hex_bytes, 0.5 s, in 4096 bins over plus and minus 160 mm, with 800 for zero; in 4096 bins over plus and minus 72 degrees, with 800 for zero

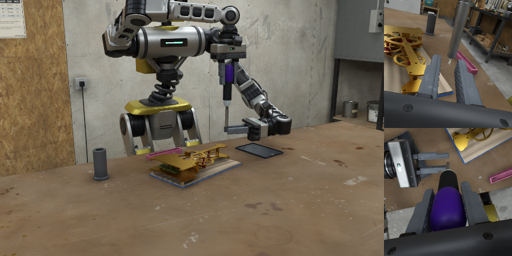R 119 185 1324, 0 100 -1, -89 0 -47, 35. L 127 357 1329, -95 0 -30, -30 0 95, 20. Base. Camera 450, 0 25 97, 100 1 0

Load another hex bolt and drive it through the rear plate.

8268377BE800800800FFF7EC8136F67FE7C57FDD14800800800
